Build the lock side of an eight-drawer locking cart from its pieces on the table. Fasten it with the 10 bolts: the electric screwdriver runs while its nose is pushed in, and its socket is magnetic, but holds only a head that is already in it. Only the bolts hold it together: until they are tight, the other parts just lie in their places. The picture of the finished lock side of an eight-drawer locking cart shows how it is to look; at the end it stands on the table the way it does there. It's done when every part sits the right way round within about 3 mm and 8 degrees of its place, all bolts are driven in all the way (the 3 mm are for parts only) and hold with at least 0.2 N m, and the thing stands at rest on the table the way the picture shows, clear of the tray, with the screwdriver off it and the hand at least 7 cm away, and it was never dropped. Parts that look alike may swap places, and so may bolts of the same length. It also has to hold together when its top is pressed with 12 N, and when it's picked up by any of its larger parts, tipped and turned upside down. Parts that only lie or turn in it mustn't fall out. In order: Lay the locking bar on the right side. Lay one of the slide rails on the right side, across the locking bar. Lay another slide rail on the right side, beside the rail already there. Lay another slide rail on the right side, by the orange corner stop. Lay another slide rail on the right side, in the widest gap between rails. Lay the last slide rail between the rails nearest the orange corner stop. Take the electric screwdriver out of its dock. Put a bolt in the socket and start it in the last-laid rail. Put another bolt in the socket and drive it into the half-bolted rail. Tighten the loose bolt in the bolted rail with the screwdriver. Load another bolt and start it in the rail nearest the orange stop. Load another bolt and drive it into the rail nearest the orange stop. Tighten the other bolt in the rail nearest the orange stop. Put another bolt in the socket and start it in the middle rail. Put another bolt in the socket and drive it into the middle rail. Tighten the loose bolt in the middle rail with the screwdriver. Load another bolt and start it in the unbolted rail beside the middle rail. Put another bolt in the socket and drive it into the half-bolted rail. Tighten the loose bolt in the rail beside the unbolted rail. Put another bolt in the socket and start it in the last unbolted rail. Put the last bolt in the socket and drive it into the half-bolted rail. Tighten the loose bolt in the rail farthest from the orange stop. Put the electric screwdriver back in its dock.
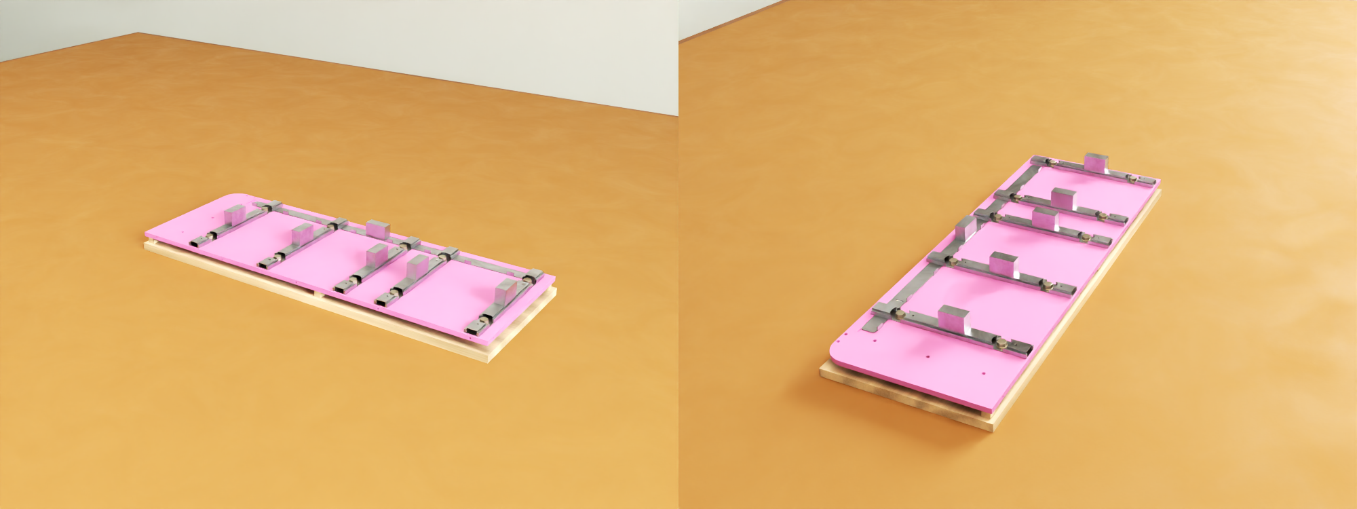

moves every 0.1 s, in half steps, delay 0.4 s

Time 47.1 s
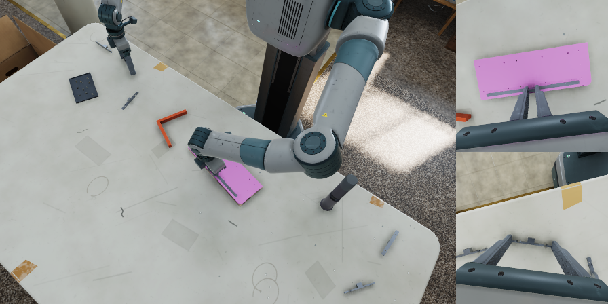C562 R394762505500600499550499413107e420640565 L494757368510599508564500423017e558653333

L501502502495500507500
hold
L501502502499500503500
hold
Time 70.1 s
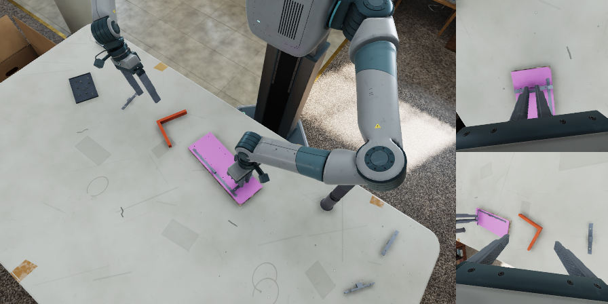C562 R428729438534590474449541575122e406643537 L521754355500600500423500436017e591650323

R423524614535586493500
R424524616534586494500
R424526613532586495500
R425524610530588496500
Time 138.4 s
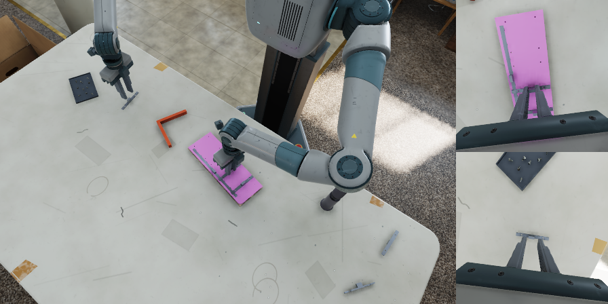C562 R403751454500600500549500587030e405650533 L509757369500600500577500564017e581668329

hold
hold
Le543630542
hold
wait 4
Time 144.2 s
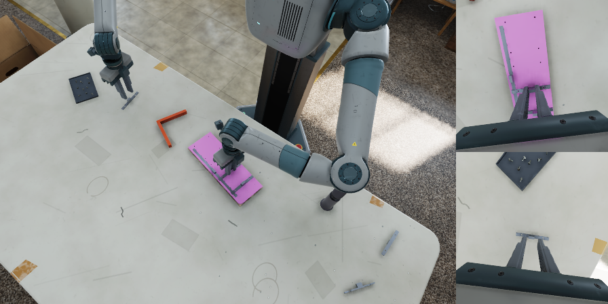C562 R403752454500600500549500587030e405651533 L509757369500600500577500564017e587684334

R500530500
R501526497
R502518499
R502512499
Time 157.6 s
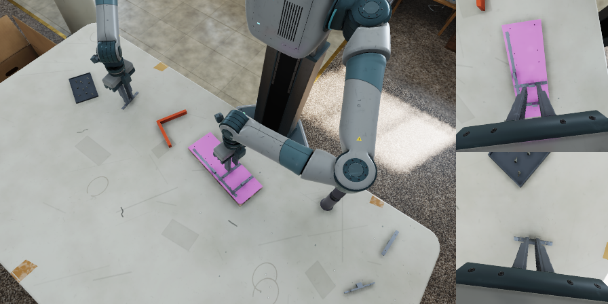C562 R402761454500600499550500587016e405654530 L510747369500600500576500564026e583668328

L503498501e461412497
Le462416501
hold
hold
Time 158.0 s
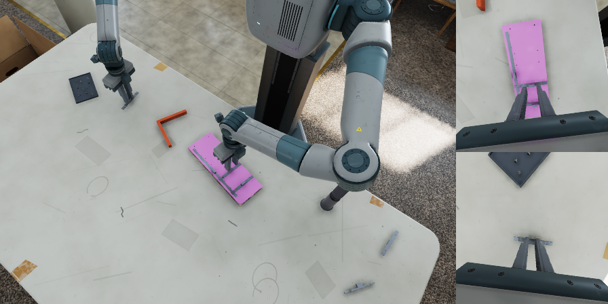C562 R402761454500600499550500587016e405654530 L510747369500600500576500565026e578654326

hold
hold
hold
R503498501500502500500
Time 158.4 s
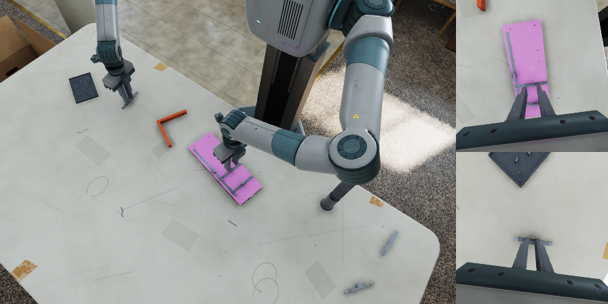C562 R402761454500600499550500587016e405653530 L510747369500600500576500565026e574643326

hold
hold
hold
hold
hold
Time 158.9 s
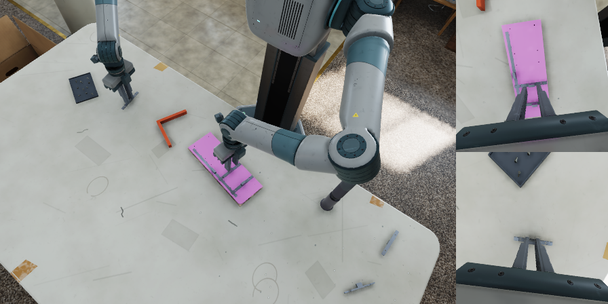C562 R402761454500600500550500586016e405653530 L510747369500600500576500565026e574643326

hold
hold
hold
hold
hold
hold
hold
hold
hold
L502498499
hold
hold
hold
L503498501
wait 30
R503494501 L504498500500502500540
R503478501 L509498492500508500540
R503456498500498500500 L520498482500518500540
R509432495500494500500 L536498463501534502540
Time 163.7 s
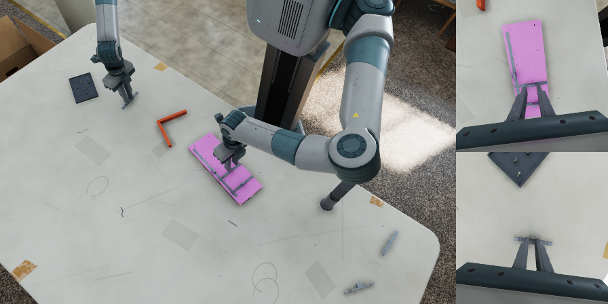C562 R402761454500600500551500586016e405653530 L510747369500600500576500565031e574643326

R516420491500486500500 L554498446501552502535
R536436482500470500500 L573500426501570502500e582472483
R552460470500454500500e492492474 L586502416500582500500
R571482459503434501500 L592502408498590501500
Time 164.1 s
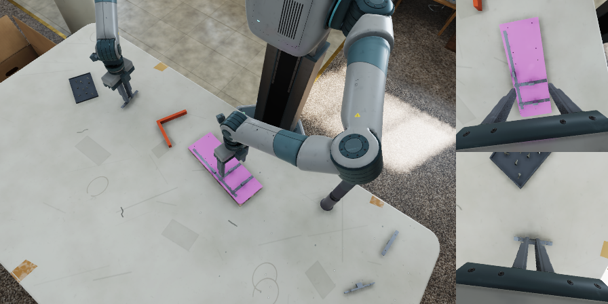C562 R402756454500600499550500587016e405651531 L512747366500600500581499558106e577642325

R584492449501420502500 L594498407498592501500
R594496443500410500500 L597500407500594500500e618490497
R598498441500408500500 L599498411500594500500e621502502
R597494440499406498500 L599498411500594500500
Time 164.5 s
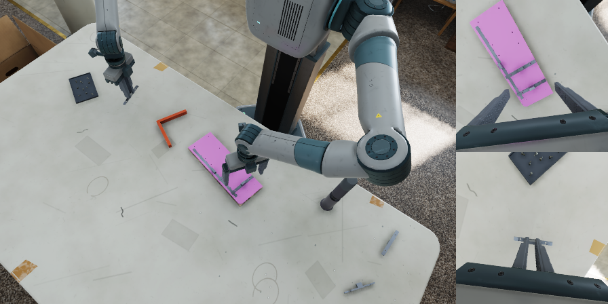C562 R410747449500600500525500597016e404649530 L525747352500600500599500514122e591637322

R596496438500406500500 L599502411498594501500e618514513
R596496438499406498500e493512400 L596506410498594501500
R594496439500408500500 L593508409499594498500
R592494440500408500500 L593506409499596498500e583504519
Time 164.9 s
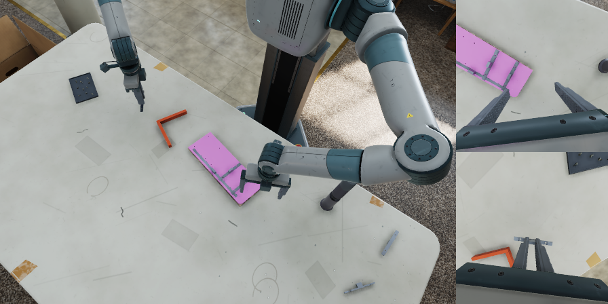C562 R423747441499600500480500598016e402651518 L539747339500600501595500469122e610635322

R593494442500406500500 L591504410499596498500e585516523
R593494442499406498500e510504388 L592502412500594500500
R593490442501406497500 L591500410498594501500e571510524
R593490442502406499500 L591500410498594501500
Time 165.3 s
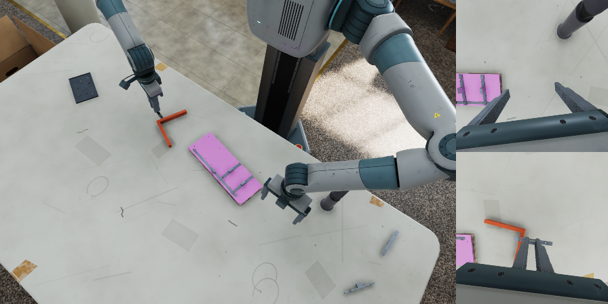C562 R438747431499600500434500575016e401653503 L554748324500600500567500425122e627636325

R592494443500406500500 L594506411497594499500
R592496440500406500500e531498381 L596502410499594498500
R593498442499408498500 L596498410499596498500
R595498441499408498500 L596496410500596500500
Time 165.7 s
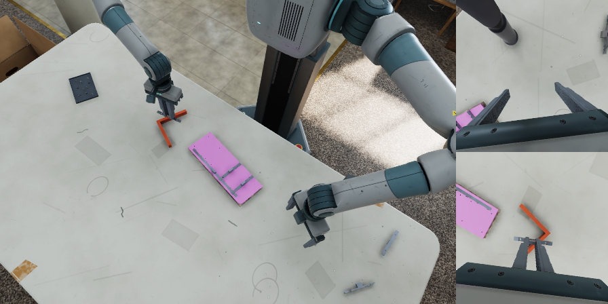C562 R453746421500600500405500532016e403654485 L568749310500600500520500402122e640638329

R594498443499410498500 L594498411498596501500
R587498447499416498500e546494392 L592498412498594501500
R576504456500428500500 L592498412497594499500e510510506
R555520468500448500500 L592500412497594499500
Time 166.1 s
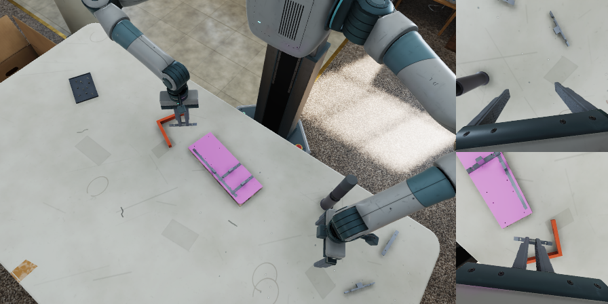C562 R468746411500600500402500481016e408654466 L584749295500600500468500405122e647638332

R535534480499466498500 L589498414497592499500
R516544491499482498500 L582498423497584499500
R504544500 L570498434499572498500
R498530501 L551506452499552498500
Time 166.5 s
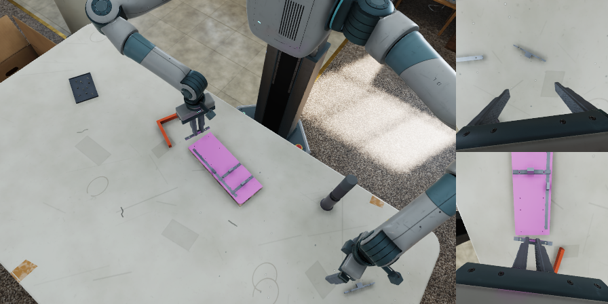C562 R482747403499600500420500440016e415653450 L600749278499600500421499438122e651639334

L533518469499534498500
L517522486
R499500503498500501500 L509516495
hold
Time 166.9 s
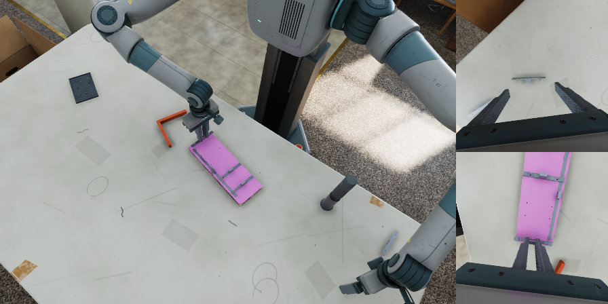C562 R483754402500600500424500436016e417657448 L611750268499600500404500472122e649642333

hold
L499498503
hold
hold
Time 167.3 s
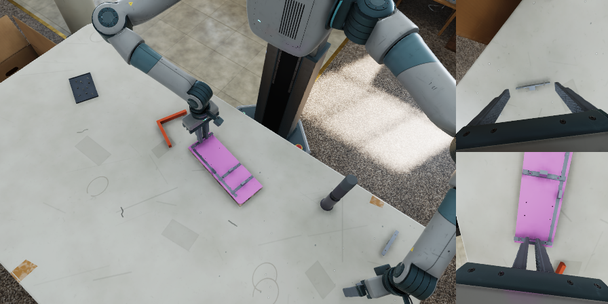C562 R483754402500600500424500436016e417658448 L613753266500600500403500477122e648644333

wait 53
R499500503 L499500503
R498504504 L498504501498498501500
R495506503 L498512501
R495506503 L497520502498496501500
R495504503 L497526502500496500500
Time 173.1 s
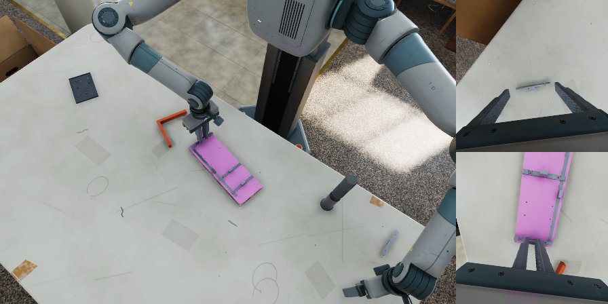C562 R483754402500600500424499436016e417658448 L613753266500600500403500477122e648644333

L497528502
L499528503
L499526503
L499520503
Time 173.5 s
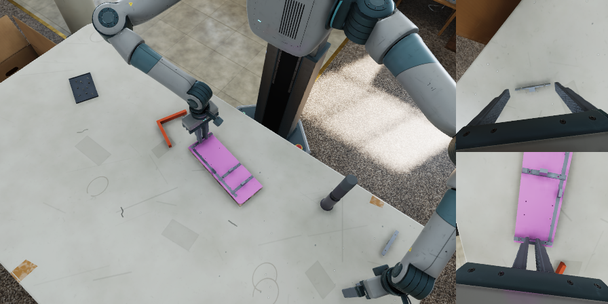C562 R482755402500600500423499436016e417658449 L613756266500600499403500476122e646645332

L499512503
hold
L499500503
hold
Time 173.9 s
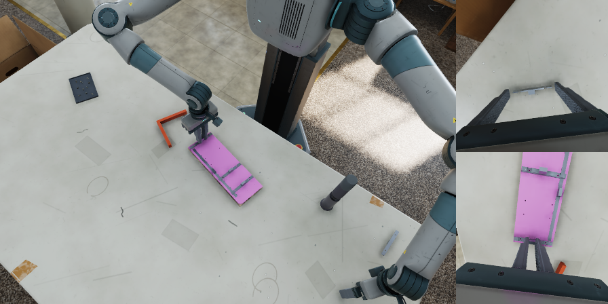C562 R482756402500600499424499436016e417659449 L612761266500600500403500474122e644648332

L499496503500500500475
hold
hold
hold
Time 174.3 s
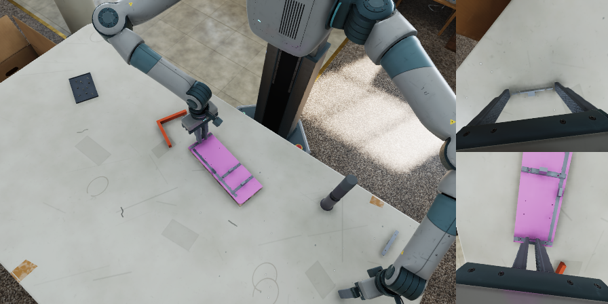C562 R482756402500600500424499436016e417659449 L612762266500600500403500475122e644649331

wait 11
R501502502
hold
R500504504
R500504504
R500506504
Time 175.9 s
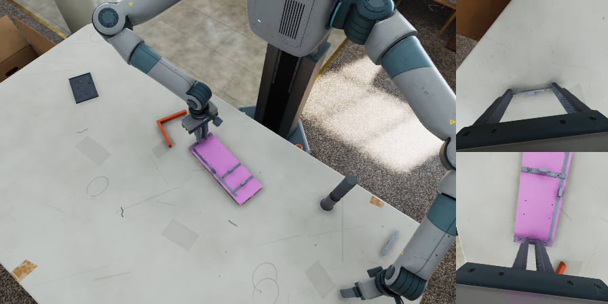C562 R482756402500600500424499436016e417659449 L612762266500600500403500475107e644649331

R499506503
R499506503
R499506503
R499508503
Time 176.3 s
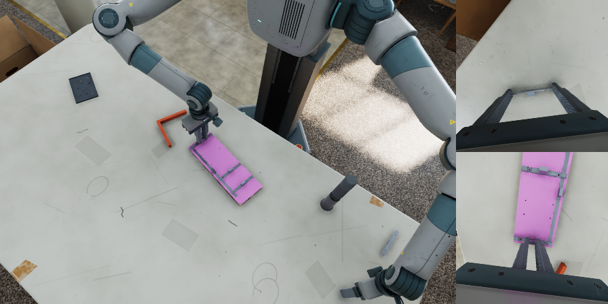C562 R482757402500600500424499436016e417659449 L612762266500600500403500475107e644649331

hold
R499506503
R499504503
hold
hold
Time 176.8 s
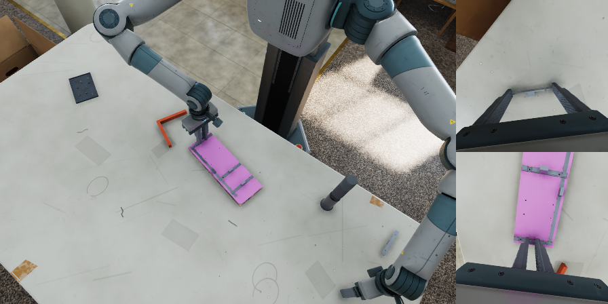C562 R482757402500600500424500436016e417660449 L612762266500600500403500475107e644649331

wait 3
Re501568534
Le491498496
hold
hold
R499504503500500500500
hold
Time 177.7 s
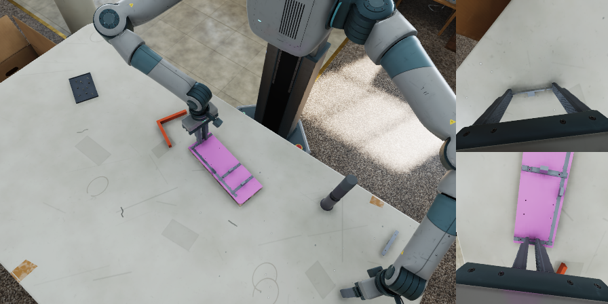C562 R482757402500600500424500435016e417665452 L612762266500600500403500474107e644649331

hold
hold
hold
hold
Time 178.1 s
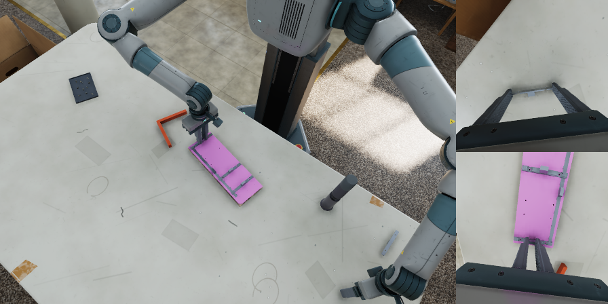C562 R482757402500600500424500435016e418668453 L612762266500600500403500475107e643648331

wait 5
R499500503
R500498500
hold
R500500500
hold
hold
hold
hold
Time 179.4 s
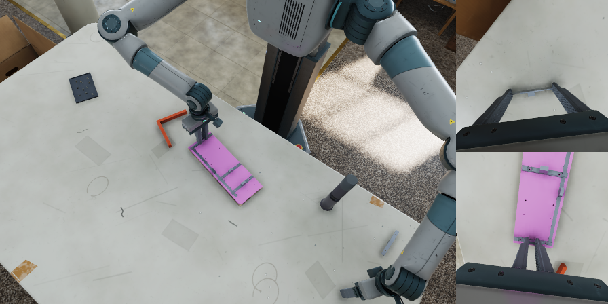C562 R482757402500600500424500435016e418668453 L612762266500600500403500475107e643648331

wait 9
R499502503
hold
hold
hold
hold
hold
hold
hold
R499500503
R499498503
hold
R500500504
hold
hold
hold
R499500503
hold
hold
hold
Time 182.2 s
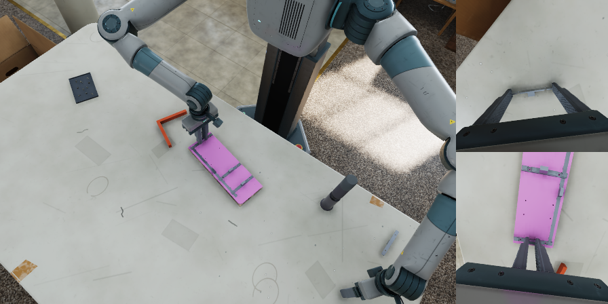C562 R482757402500600500424500435016e418668453 L612762266500600500403500475107e643648331

hold
R499498503
hold
R498500501
hold
hold
hold
R499500503
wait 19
R499498503
R500496504
hold
R502498503
R501500502
hold
hold
hold
hold
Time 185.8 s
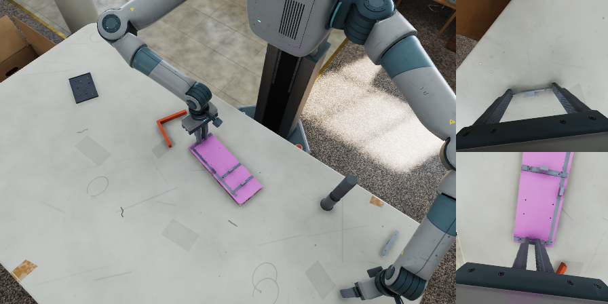C562 R482757402500600500424500435016e417668454 L612762266500600500403500475107e643648331

hold
hold
hold
R499498503
hold
R498500504
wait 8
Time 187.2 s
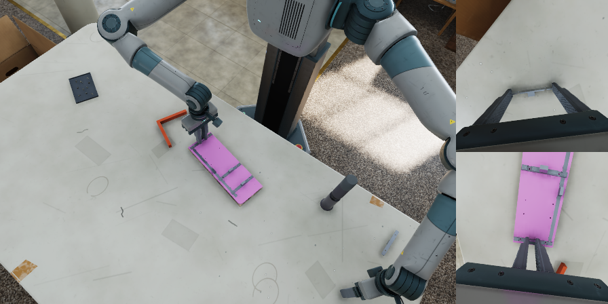C562 R482757402500600500424500435016e417668454 L612762266500600500403500475107e643648331

hold
hold
hold
R501500502
hold
hold
hold
hold
hold
hold
hold
hold
hold
hold
hold
R501502502
hold
hold
hold
hold
hold
hold
hold
R501500502
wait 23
R499500503500500500515
R499500503500500500509
hold
hold
hold
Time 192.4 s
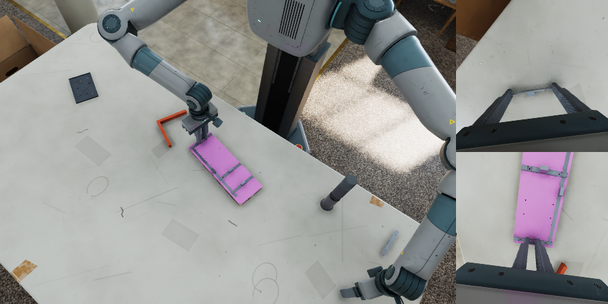C562 R482757402500600500424500435016e417668454 L612762266500600500403500475107e643648331

hold
hold
hold
R501500502
hold
hold
hold
R499498503
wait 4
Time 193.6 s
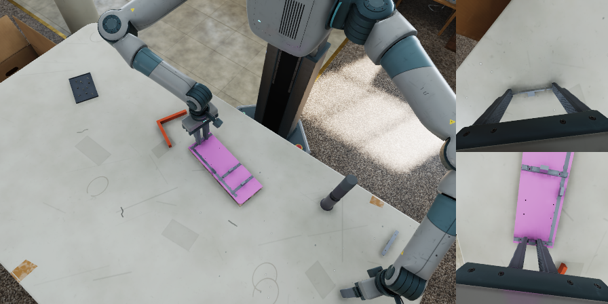C562 R482757402500600500424500435025e418668453 L612762266500600500403500475107e643648331

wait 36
L499494503
R499492503 L499478503
R499482503 L498458504
R499458503 L491436508
R500438500499500498500 L479426516501498502500
R495428491492498491500 L460436530503494505500
R491430480485496481504 L444454546507490508500
R485428462472490468500 L421470564510488510500
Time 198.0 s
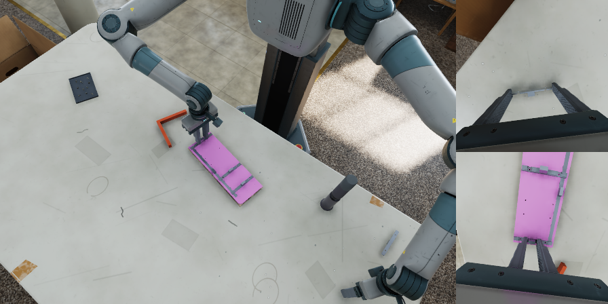C562 R482754402500600500424500435025e417667453 L611756266500600500403500475107e646645332

R480420445461486453500 L403474577512486514500e496486498
R472406428449484444500 L392474585513484515500
R466394420442482436500 L388472590513484515500
R461390416438482436500 L386472591515482514500
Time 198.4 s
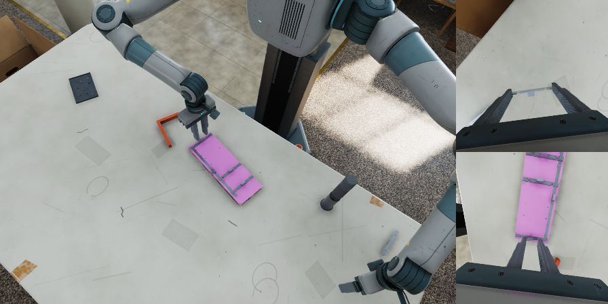C562 R480742398511599491426502433029e413661459 L602749273496600503405497470107e649641333

R458390418436484437500 L389474592515484514500
R463404427442490448500 L388476590515484514500e478494490
R471426441453494458500 L390476589515484514500
R489458453466496473500 L390474589517484513500
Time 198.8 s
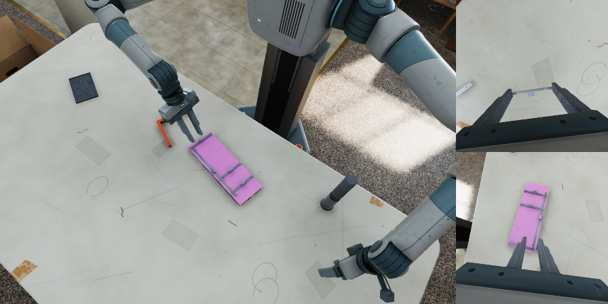C562 R476729388540587470434505425029e405660480 L587746285488599508408492462107e649639333

R508490465 L390474589517484513500
R515504478 L388474590517484513500e462498483
R512506489496500498500e502514487 L385472589517484513500
R505502497 L384472587516484512500
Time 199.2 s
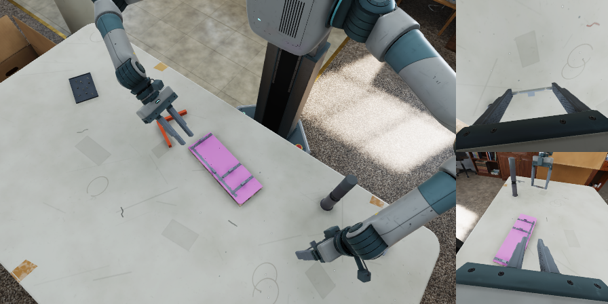C562 R472716376562562452439500421029e405665490 L567742301479597516413489451107e646638331

L386470586518486511500
L389472587518486511500
L391470588519486512500
L391468588519484512500
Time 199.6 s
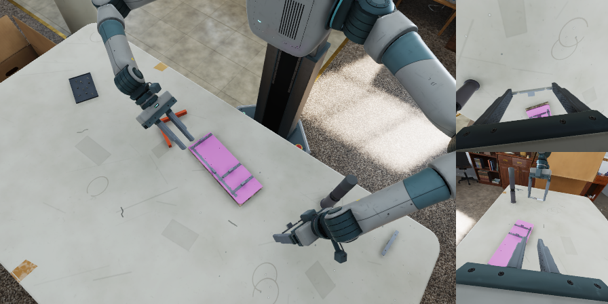C562 R473717374563560451439499421029e406668489 L551738313472594521418488444107e640637329

L391470588519484512500
L391474591518486511500e435506484
L389476592518486511500
L388474590518486511500
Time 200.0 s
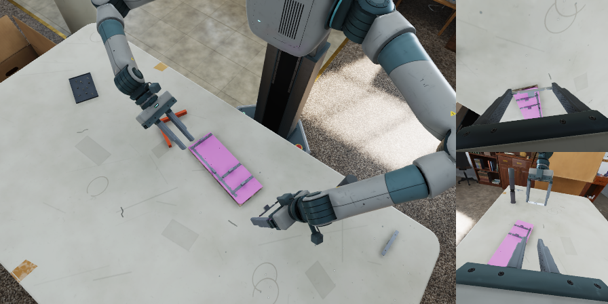C562 R473717374563559451439499421029e406668489 L533734326465589528424490436107e632638326

L389474587519486510500e420508486
L388472586520486511500
L387472584519488510500
L395474579519488510500
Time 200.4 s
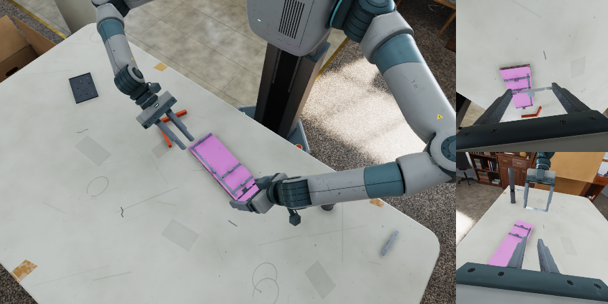C562 R473717374563559451439499421029e406668489 L513730342457584534431493428107e621639324

L405480576516490507500e417508497
L417486569513492506500
L424490565
L437494555
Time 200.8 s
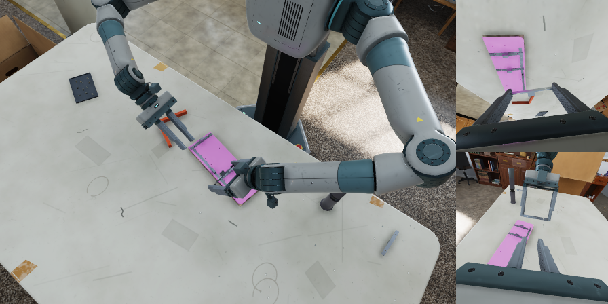C562 R473717374563559450439499421029e406669489 L497726354451578539435497424107e608640322

L449494543501498502500
L465494527
L481496515
hold
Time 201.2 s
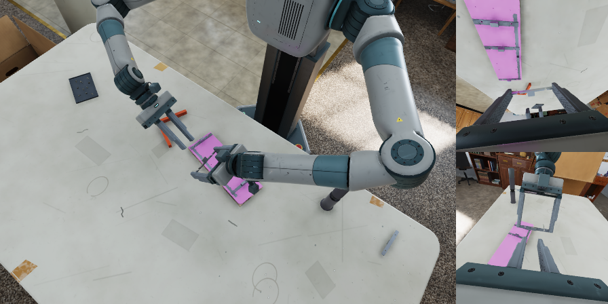C562 R473717374563559451439499421029e406668489 L483725365448575541438500422107e596640322

hold
hold
hold
hold
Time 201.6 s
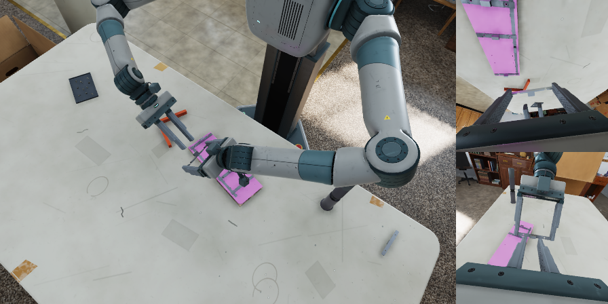C562 R473717374563559450439499421029e406668489 L479724367447574541438500421107e591640322

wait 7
R504500500
R507504496
R513510490499502498500
R517516486
R520518482
R523518480499500498500
R521518481
